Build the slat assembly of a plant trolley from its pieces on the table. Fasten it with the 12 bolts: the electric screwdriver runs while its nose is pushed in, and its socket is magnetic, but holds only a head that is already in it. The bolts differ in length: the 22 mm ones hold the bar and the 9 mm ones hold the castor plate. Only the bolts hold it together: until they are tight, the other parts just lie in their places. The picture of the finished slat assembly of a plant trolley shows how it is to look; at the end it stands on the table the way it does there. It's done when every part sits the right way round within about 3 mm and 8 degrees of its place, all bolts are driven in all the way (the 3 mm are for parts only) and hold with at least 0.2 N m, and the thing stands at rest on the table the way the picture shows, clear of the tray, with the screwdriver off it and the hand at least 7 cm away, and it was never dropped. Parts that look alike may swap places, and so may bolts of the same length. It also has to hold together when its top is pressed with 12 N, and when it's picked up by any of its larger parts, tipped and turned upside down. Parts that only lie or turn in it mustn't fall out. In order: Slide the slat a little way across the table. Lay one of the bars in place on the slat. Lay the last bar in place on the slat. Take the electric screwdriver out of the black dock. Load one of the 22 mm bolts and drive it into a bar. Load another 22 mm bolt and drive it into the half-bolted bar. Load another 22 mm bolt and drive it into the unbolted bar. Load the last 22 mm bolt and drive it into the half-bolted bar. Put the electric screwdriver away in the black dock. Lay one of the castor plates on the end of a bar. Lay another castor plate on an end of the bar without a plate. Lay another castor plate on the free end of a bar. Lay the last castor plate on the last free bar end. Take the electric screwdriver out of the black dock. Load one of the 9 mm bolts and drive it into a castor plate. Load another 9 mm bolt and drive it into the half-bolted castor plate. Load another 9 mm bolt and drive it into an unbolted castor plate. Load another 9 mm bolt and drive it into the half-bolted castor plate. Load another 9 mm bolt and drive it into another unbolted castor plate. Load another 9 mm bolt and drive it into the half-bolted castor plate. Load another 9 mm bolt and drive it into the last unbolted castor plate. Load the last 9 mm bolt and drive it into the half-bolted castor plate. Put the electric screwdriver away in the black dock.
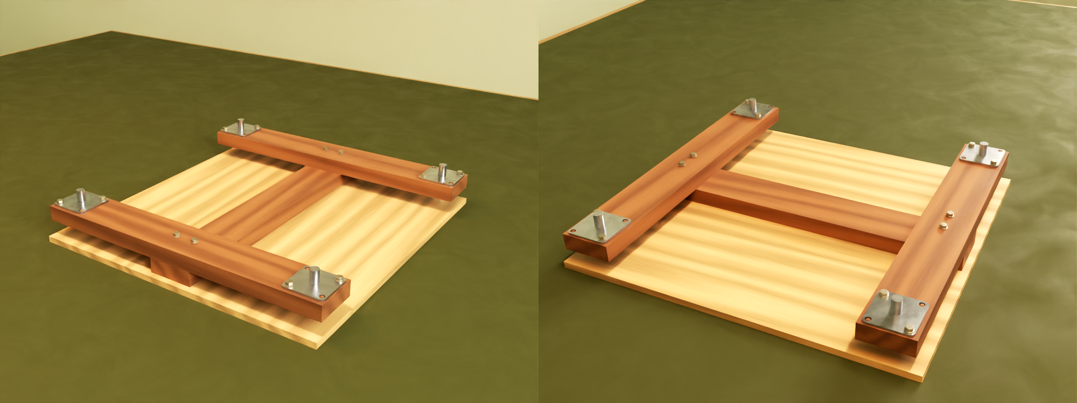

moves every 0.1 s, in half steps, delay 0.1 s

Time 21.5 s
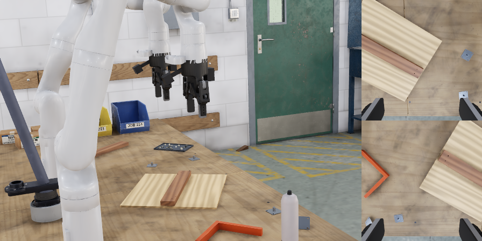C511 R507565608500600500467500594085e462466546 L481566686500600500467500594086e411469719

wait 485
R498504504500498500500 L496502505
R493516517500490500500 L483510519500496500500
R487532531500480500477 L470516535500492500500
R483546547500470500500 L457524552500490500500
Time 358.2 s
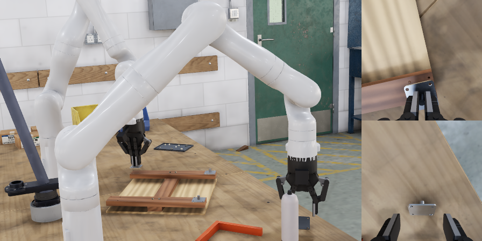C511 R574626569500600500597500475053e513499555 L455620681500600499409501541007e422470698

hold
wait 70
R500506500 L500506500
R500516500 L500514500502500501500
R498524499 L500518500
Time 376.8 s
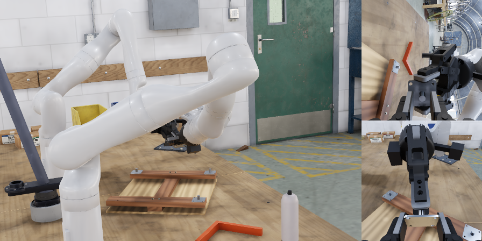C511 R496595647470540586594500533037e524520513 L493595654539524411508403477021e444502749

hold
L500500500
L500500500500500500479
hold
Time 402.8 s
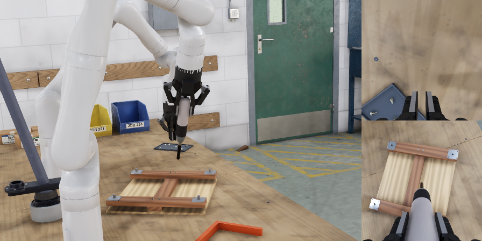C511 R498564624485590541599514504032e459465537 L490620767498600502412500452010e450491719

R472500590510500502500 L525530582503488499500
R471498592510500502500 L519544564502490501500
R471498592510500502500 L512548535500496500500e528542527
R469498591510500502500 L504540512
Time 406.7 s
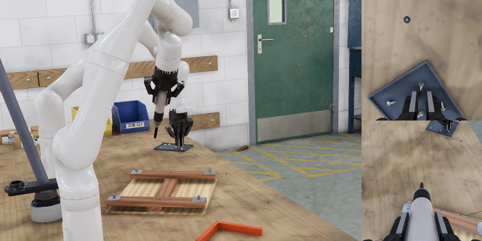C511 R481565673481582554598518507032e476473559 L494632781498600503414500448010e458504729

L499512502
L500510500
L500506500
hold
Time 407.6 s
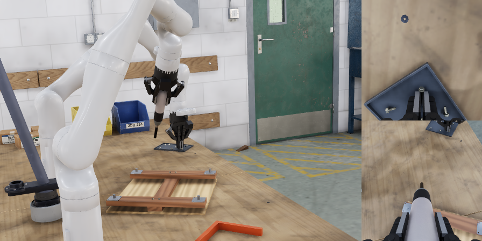C511 R481565673481582554598518507032e476473559 L494634781499600503414500449002e458505730

hold
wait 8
L499496497
L500474496
L497452490496500498500
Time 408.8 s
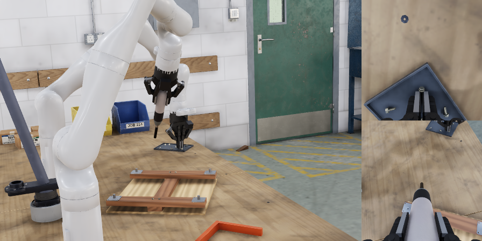C511 R481565673481582554598518507032e476473559 L494634781498600503414500449002e458504729

L489438469491500496500
L474446442482500497500
L468460420476502495500
L463474411473500493500e455460503
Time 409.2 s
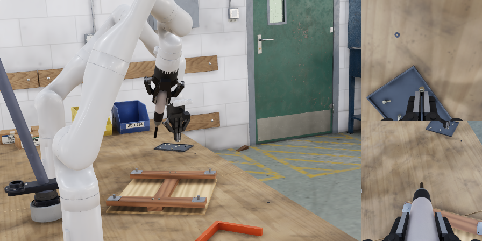C511 R481565673481582554598518508032e476473559 L491623774501600496414498449002e451496728

L461484406469500492500
L465480408469500492500
L463480407471500492500
L463482407469502492500
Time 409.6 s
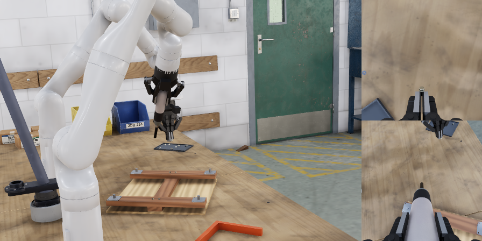C511 R481565673481582554598518507032e476473559 L483618754506597475413493451002e441488729

L463484407469502492500e467482512
L462482409471500492500
L461480406471500492500
L462484409471500492500
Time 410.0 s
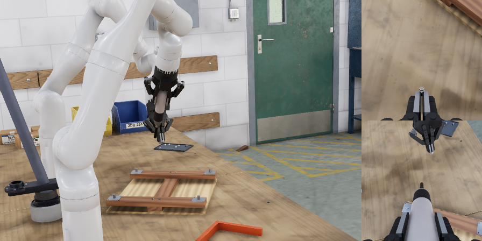C511 R481565673481582554598518507032e476473559 L474614731512588453412487454002e431482732

L470492410473500493500
L480502418478500495500
L493514439488500497500
L501518461
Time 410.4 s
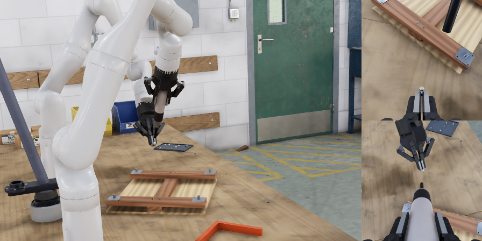C511 R481565673481582554598518507032e476473559 L469612715515578440412483456002e429482734

L503510482
L502502494500500500500
L500500500
hold
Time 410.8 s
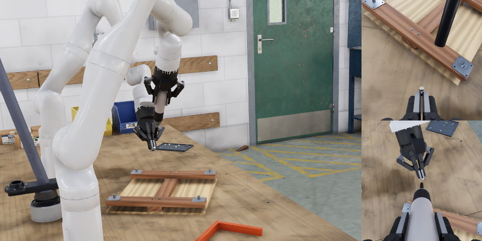C511 R481565673481582554598518507032e476473559 L469614710516577438412483457002e430483735

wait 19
R500508506
R497520514
R492528518
R492526518
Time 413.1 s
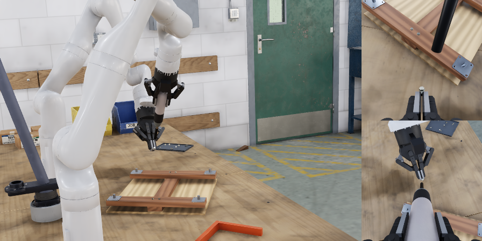C511 R481568675481582554598518508032e478474562 L469614710516577438412483457002e430483735

R494524515
R495520513
R495512511
R498508506
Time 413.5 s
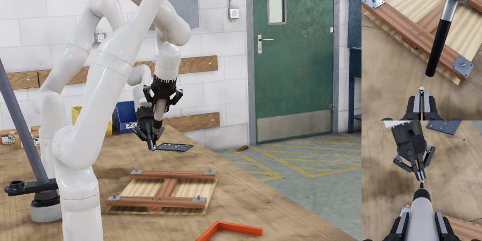C511 R479573678481582554598518508032e479476565 L469614710516577438412483457002e430483735

R498502504503500499500
hold
hold
hold
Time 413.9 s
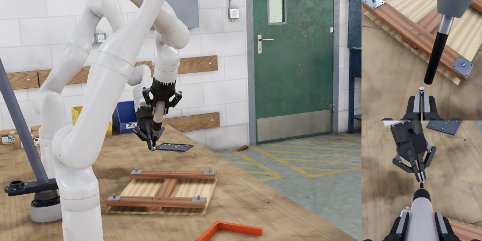C511 R479574679481582554598518508032e480476566 L469614710516577438412483457002e430483735

hold
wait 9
L500498500
L500492494
L500486489498500499500
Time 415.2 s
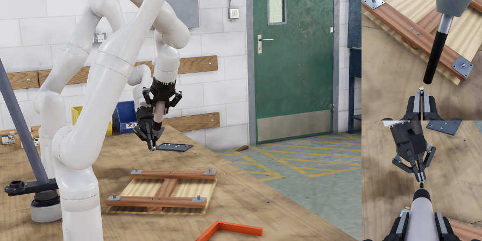C511 R479574679481582555598518508032e480476566 L469614709516577438412483456002e430482734

L499488491
L499492497
L499496497
L499496497
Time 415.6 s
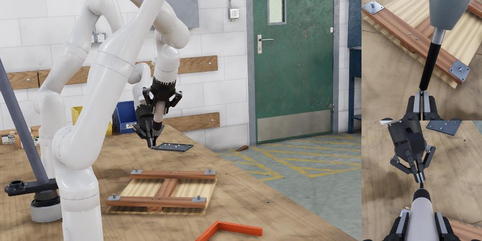C511 R479574679481582555598518508032e480476566 L469612708516576438412483457002e429481733

R500500500 L499498497501502498500
L498498499502504496500
L498498499503506493500e498496495
R500500500502496496500 L498496499503510486500
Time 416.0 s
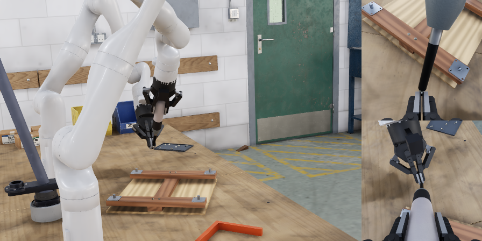C511 R479574679481581555598518508032e480476566 L468612708516577438410486459002e428481733

R502500501504478484500 L501498498504510484500
R502500501510460471500 L503498499503510486500
R502502501511454468500 L504498500503510488500
R502502501511452468500 L504496500502508490500
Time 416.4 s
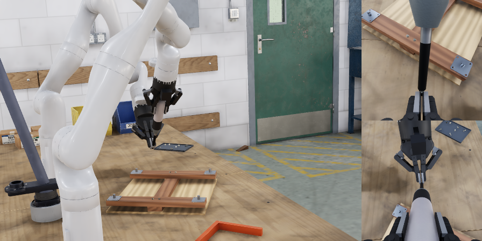C511 R479574679481581555595501533032e483477564 L469612708520577440406497465002e426480733

R502502501511450468500 L501496498502504494500
R500502500511452468500
R500504500511452468500 L501498498
R500500500512452466500 L501498498498500499500
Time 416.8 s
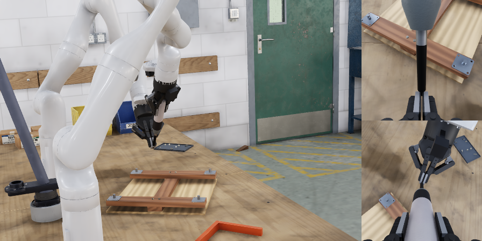C511 R479574679481582554577478560032e487479563 L469611708520578440406500467002e425479733

R502502501511452468500
R500500500509460473500
R500500500502484490500 L500498500
R500500500498506504500
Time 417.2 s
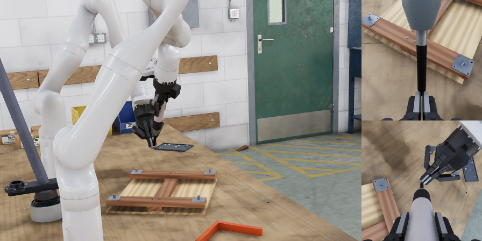C511 R479574679480582554549461578032e491482562 L469611707521577440406500467002e426479733

R499502502498510506500
hold
R500500500
hold
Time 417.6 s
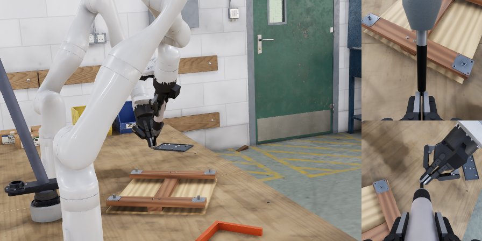C511 R479574679481582554553463576032e491482562 L469611708521577440406500467002e426480733

hold
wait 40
L500498500498500499514
L500500500500500500506
hold
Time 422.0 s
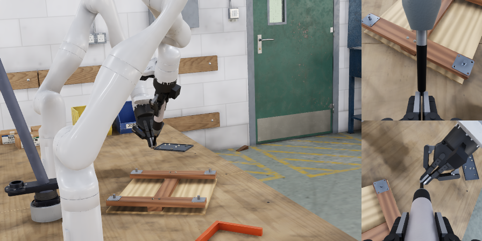C511 R479574679481582554553463576032e491482563 L469611708521577439406500467016e426480733

hold
hold
hold
hold
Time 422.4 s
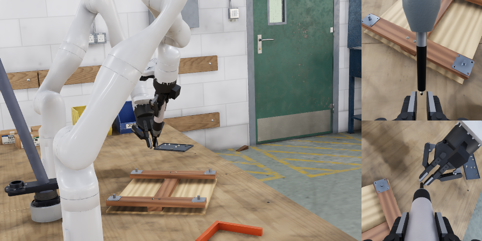C511 R479574679481582554553463576032e491482563 L469611708521577440406500467012e426479733

R500494500
R502492496
R503486493 L498498504
R505480487 L496496509
R498482480497502501500 L494494519
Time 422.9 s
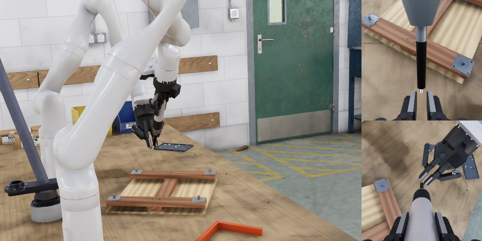C511 R479573679481582554553463576032e490481562 L469611708521577440406500467012e425479733

R485490468493506501500 L492492525
R467498454487508501500 L497492529500496504500
R459494438483512499500 L507498531502488512500
R452496428478512500500 L517506544504478521500e527506481
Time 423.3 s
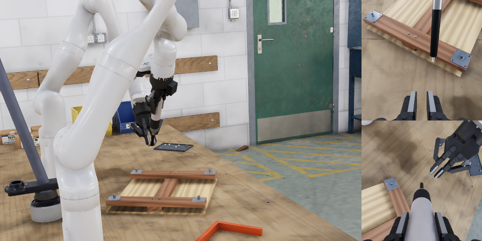C511 R475571670483586548557469576032e481475557 L468610714520578441406498465012e424479734

R448496427478514500500 L523510555506468528503e547512465
R452498428478514500500 L525512560508464529500e554516459
R455496432478514500500 L526510558508464529500
R456496434480514501500 L526508558508464527497
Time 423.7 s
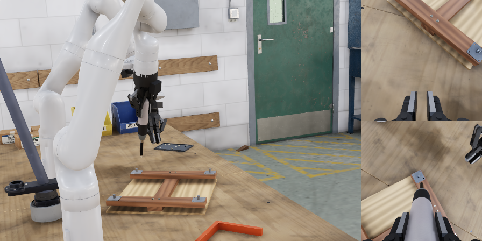C511 R465570656487592537564479574032e469469553 L472612724518583448417484446013e432481728

R455496436481512499500 L525510560509464525500
R456498434482512497500 L525510560507464525500e536520487
R454496433480514496500 L526510563510464523500
R453498431479514498500 L526510563510462523500
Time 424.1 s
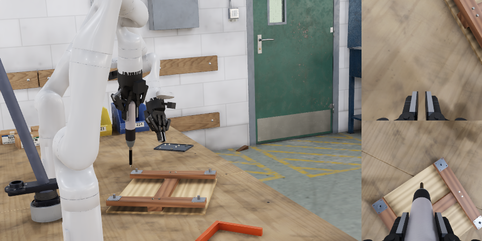C511 R455570640492597523572490569032e453464548 L479614739513590458443472423010e441486724

R454496429480514496500 L526510563511460522500
R454498427480516496500 L525510565512458522500
R455500432483514495500 L527510565513458521500
R459506436483512495500 L527510565512456518500
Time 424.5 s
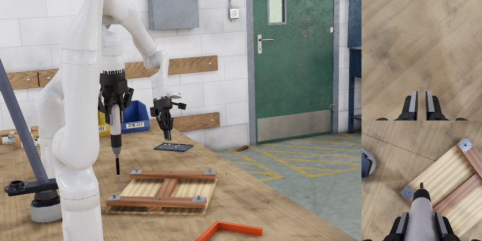C511 R444570625497600509579497561032e443462543 L484616753509595469474472408010e449492723

R467514454486510497500 L527510565512456518500e541538489
R484526476492506499500 L527510565515456517500
R495530491 L528510563515456517500
R497526497 L526508567515456515500
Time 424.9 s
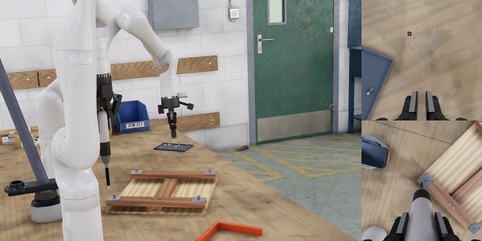C511 R439573617500600501583500556032e442462544 L489618765505597478504478403010e456498722

R497518501 L526510563514456512500
R500512500 L526510563515456511500
R501506503 L524516562516458509500
L524532553515462506500
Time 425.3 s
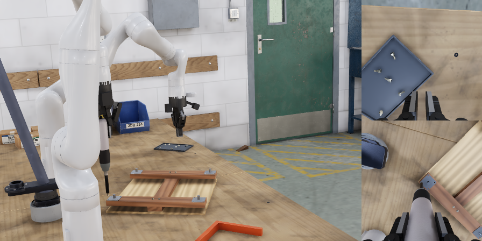C511 R439578616499600501583500556032e445463546 L495620780500599490538490408010e463508723

L517548542513470505500e535558504
R500498500 L509550525507482503500
L505538509
L501520503
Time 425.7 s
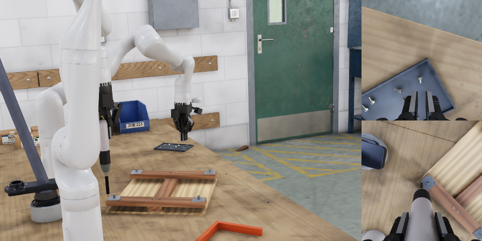C511 R439579617499600501583500556032e445463546 L499628789497600497558499419010e470519724

hold
R500498500498500499500
L500500500
hold
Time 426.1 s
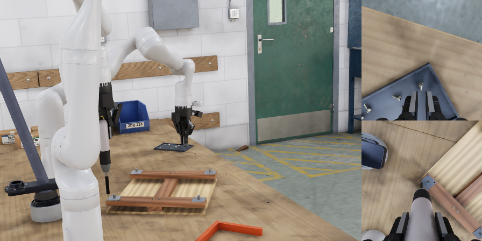C511 R439579617500600500583500556032e446463547 L499631789497600498558500419010e470520724

hold
hold
hold
hold
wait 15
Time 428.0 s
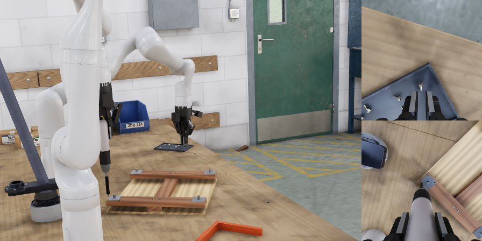C511 R439579617500600500583500556032e446463547 L499631789498600498558500419010e470520724

hold
hold
hold
hold
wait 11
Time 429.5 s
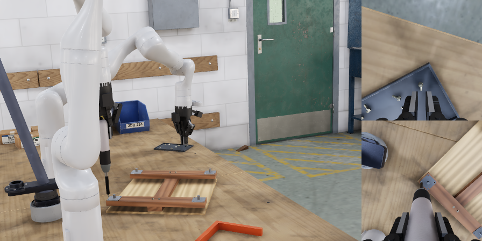C511 R439579617500600500583500556032e446463547 L499631789498600498558500419010e470520724

hold
hold
hold
hold
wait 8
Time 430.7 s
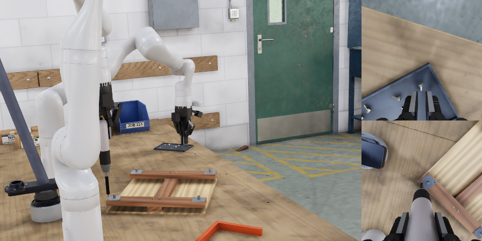C511 R439579617500600500583500556032e446463547 L499631789498600498558500419010e470520724

hold
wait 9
R499502502 L500504500500498500500
R499506502 L497510501500496500500
R500508500 L497514501
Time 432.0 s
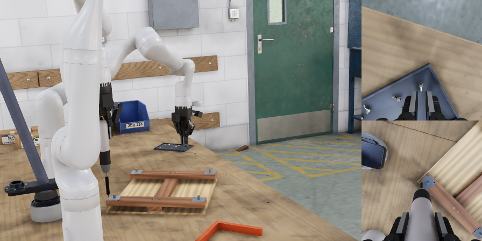C511 R439579617500600500583500556032e446463547 L499631789498600498559500419010e470520724

R500504500 L499514502
R498502499 L500510500
R498502499 L500508500
R500502500 L500504500
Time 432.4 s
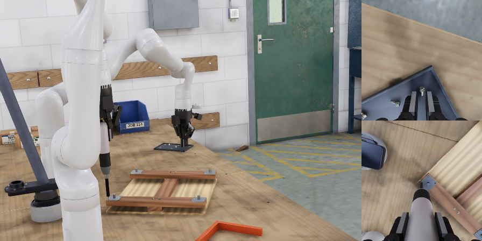C511 R438581617500600500583500556032e447463548 L499634789498600498560500420010e471522725

R500502500 L500502500500500500495
L500496500500500500495
R500500500 L500496500500500500495
L500504500
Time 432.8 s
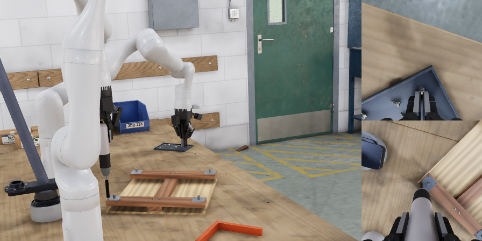C511 R438581617500600500583500556032e448463548 L499634789498600498560500420002e471521725

hold
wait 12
L500500500
R500502500 L499484497
R500504500 L498462495499504502500
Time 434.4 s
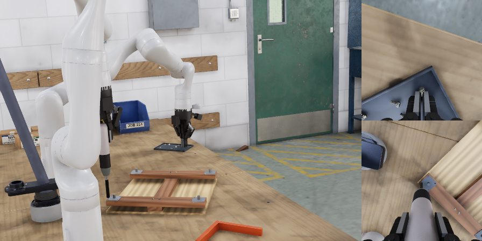C511 R439581617500600500583500556032e448463549 L499634789498600498560500420002e471522725

R501506498 L493442480494514498500
R501504498 L484442459489526495500
R501506498 L474458442485536494500
L474474433482544491500e452436506
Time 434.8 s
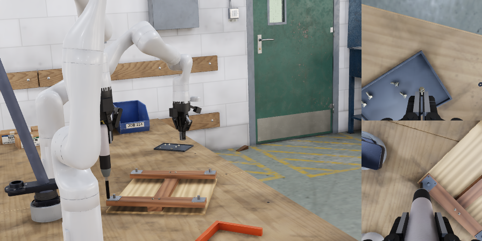C511 R439582617500600500583500556032e448463549 L496623783499600493548494413002e465510723

L471486430481546488500e441434521
L468486431481546488500
R499504497 L470486427482546486500e449450514
L470486427483546484500
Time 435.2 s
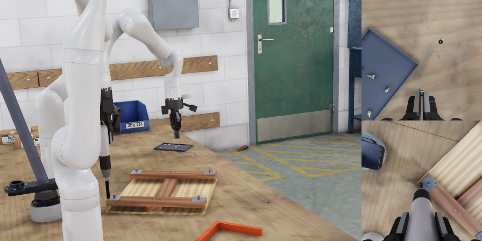C511 R439582617499600500583500556032e448463549 L490620767503598479514479403002e453497726

L470486431483544482500
L473486428484544481500
L470486431484544481500e450466523
R501506498 L469486429483544478500
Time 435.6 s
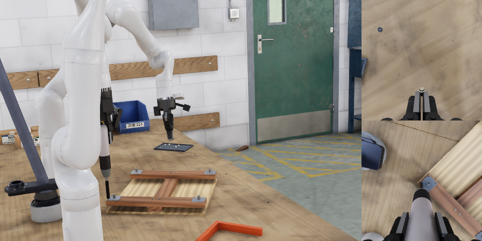C511 R439582617500600500583500556032e448463549 L484617754507595468482470406002e446491728

L470486431484542476500e442472537
L472488432486540477500e442476537
L469486433487538475500e442480537
L468486431485540472500e439484542
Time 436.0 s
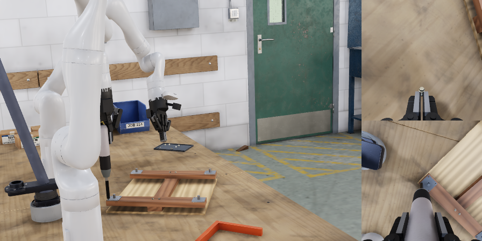C511 R439583617500600500583500556032e448463549 L478614738510589456449467421002e434485734

L468486431486538471500e435490549
L471490430486538471500e437496552
L475494429488534471500
R499506497 L482502428489528474500
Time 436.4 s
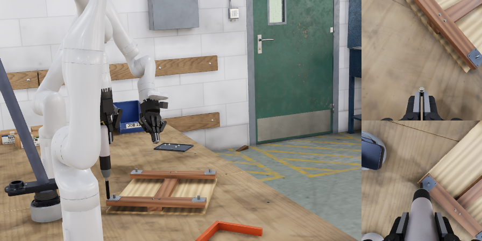C511 R439583617499600500583500556032e448463549 L470611721514581443419476446002e419482745

L493512439494518482500
L502518458497508492500
L505514478
L501506492
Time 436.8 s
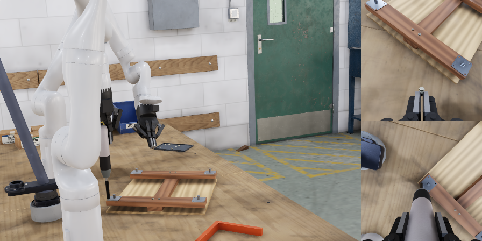C511 R439583617500600500583500556032e448463549 L469613710516577438411483457002e419484748

hold
R501506498
hold
L500500500
